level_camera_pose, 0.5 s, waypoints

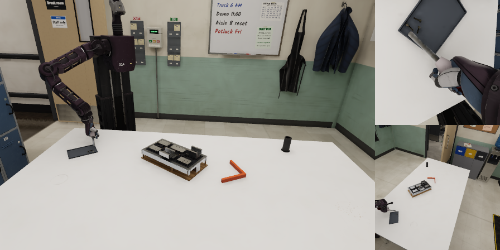R -520 629 1232, 61 66 44, -66 73 -18, 0, tips 30 53 86, 17 29 60, 5 28 60, -7 24 56, -18 24 55. Base. Camera 671, 1 41 91, 100 -2 0
R370657558561566544434573482000t500500500i500500500m500500500r500500500l500500500 B500500500

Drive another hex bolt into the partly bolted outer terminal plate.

R363658555553567552437572472000t499502499i501509486m500511490r499511490l499510483
